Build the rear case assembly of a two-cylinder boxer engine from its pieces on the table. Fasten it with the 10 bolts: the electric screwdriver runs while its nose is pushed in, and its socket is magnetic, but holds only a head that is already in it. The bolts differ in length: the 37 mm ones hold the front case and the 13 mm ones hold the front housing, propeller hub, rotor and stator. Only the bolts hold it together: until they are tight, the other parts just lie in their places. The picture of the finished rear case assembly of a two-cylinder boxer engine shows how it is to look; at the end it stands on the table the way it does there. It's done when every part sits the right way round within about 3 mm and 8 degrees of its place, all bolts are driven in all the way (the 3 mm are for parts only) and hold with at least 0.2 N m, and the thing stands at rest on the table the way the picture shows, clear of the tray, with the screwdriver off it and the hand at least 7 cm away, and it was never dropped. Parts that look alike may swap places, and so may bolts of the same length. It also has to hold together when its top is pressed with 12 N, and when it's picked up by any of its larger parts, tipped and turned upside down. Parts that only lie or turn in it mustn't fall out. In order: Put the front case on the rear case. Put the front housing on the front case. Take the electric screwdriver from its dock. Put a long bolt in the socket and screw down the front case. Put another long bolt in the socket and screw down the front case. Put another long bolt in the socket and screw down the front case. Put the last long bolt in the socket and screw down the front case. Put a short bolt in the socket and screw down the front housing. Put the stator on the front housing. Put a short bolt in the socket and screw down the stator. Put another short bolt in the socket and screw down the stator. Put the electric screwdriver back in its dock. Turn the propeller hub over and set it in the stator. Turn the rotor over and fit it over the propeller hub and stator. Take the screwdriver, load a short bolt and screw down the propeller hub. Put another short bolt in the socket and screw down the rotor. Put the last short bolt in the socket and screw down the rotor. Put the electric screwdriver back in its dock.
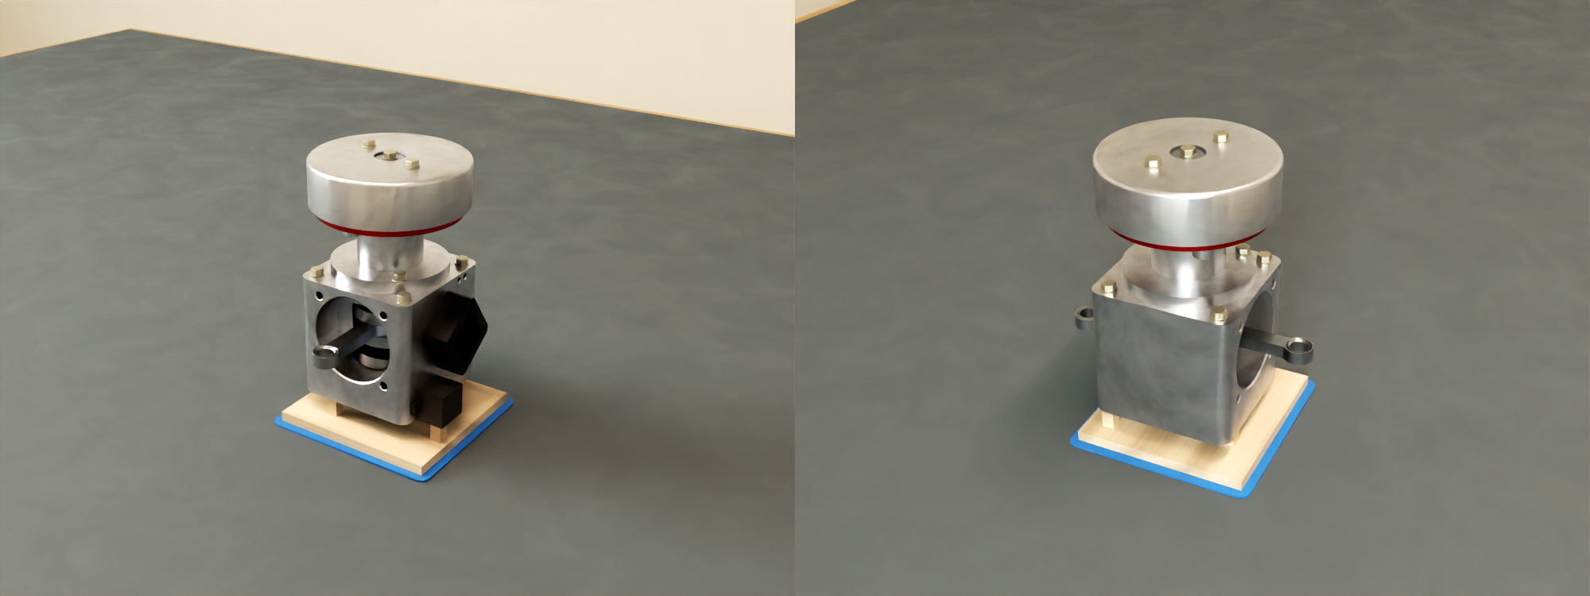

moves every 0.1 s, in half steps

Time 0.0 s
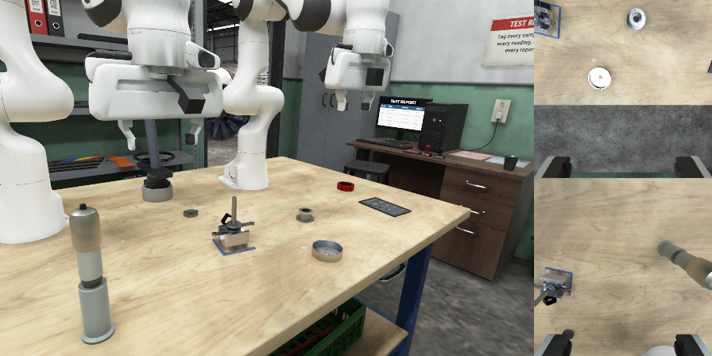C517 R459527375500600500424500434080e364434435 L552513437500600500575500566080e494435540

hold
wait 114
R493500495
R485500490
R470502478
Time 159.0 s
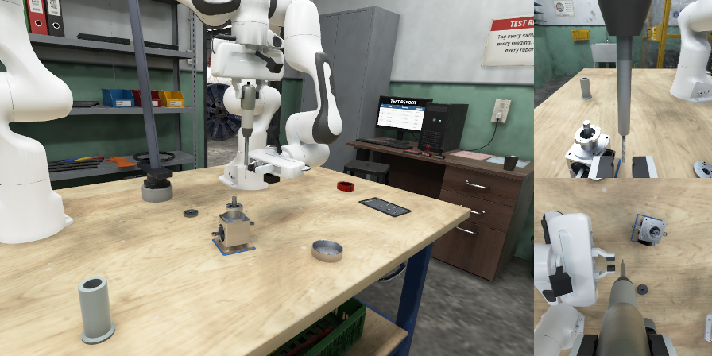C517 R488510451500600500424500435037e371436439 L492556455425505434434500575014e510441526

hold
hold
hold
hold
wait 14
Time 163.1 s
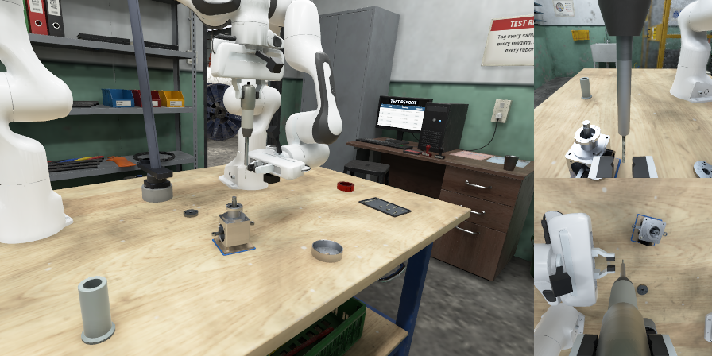C517 R488510451500600500424500435037e371436439 L492556455425505434434500575014e510441526

R497500490 L511500508503500496500
R495500478 L523504517505500493500
R492500468 L539508529509500488500
R489500456 L557510537513500482500
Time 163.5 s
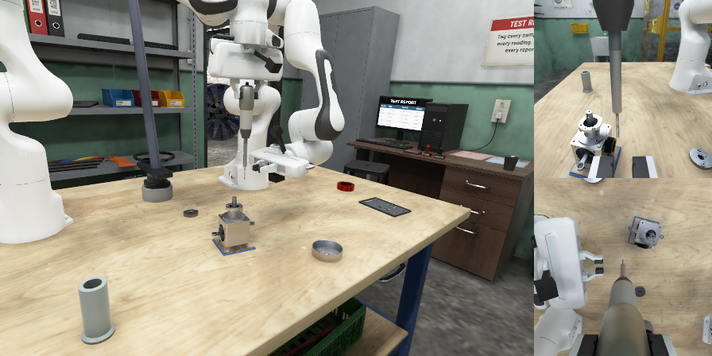C517 R487510447500600500424500434037e369436439 L496557458425512435434500575014e509440529

R488500445 L572514545516500475500
R486500437 L582516549520502471500
R483502436 L586516553522502470500
R484500438 L588516552524502469500
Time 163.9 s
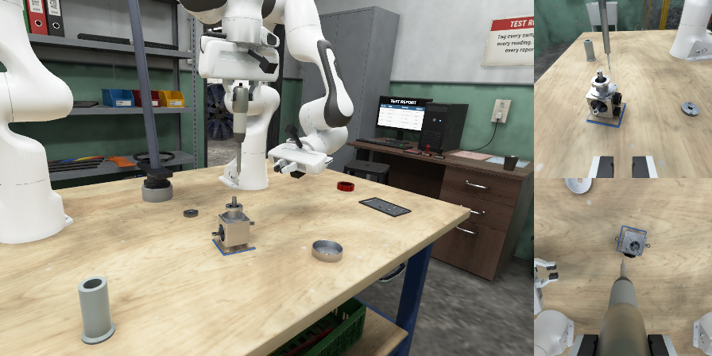C517 R484511435500600501425501434037e366435441 L513560468429535438435503576014e505437537

R486500437 L589516554524502469500
R488502440 L591516553524502469500
R487508448 L591518550524502469500
R490518460 L593520549524502469500
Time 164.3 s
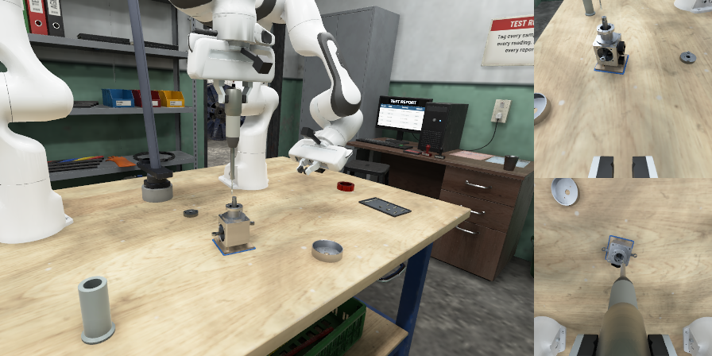C517 R482512423500600501425501434037e365435441 L531564480439559447437504577014e503436542

R493526470 L593520549523502467500
R498534483 L594524551524502469500
R498540492 L593524549524504469500
R499538498 L591526550524504469500
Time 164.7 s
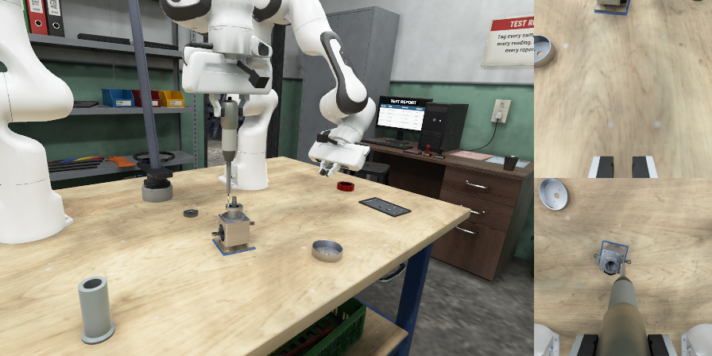C517 R481519418500600500424500435037e367435438 L551568491453578460439504579014e506436542

R499532503 L589526549524502469500
R501524502 L588528548524502469500
R500514500 L589530547526502468500
R500506500 L592536548526502468500
